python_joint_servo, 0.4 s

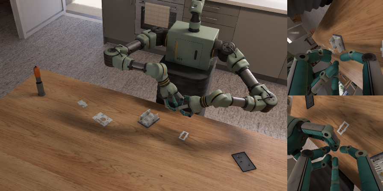R joints 88 27 -89 119 -111 69 -16, 403 49 143, -1 53 -84, -1 -84 -53, 30, tips 0 -23 147, 20 11 147, -20 12 147. L joints 56 52 -63 123 -97 60 131, 400 57 129, 0 -82 -58, 0 58 -82, 24, tips 0 22 131, 17 -9 129, -16 -9 129. Torso joints 286. Base. Camera 1614 310 1158, -74 -28 -61, -39 92 4
right.servo_j([1.536, 0.474, -1.549, 2.074, -1.942, 1.211, -0.285])
right.gripper.move(0.030)
right.move_thumb(0.000, -0.023, 0.147)
right.move_index(0.020, 0.011, 0.147)
right.move_middle(-0.020, 0.012, 0.147)
left.servo_j([0.984, 0.900, -1.093, 2.149, -1.696, 1.054, 2.292])
left.gripper.move(0.024)
left.move_thumb(0.000, 0.022, 0.131)
left.move_index(0.017, -0.009, 0.129)
left.move_middle(-0.016, -0.009, 0.129)
torso.move(0.286)
base.move(0.000, 0.000, 0.000)

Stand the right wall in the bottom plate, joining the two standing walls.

right.servo_j([1.540, 0.478, -1.547, 2.078, -1.938, 1.214, -0.288])
right.move_index(0.019, 0.011, 0.147)
right.move_middle(-0.019, 0.011, 0.147)
left.gripper.move(0.029)
left.move_thumb(0.000, 0.023, 0.133)
left.move_index(0.020, -0.011, 0.132)
left.move_middle(-0.020, -0.012, 0.132)
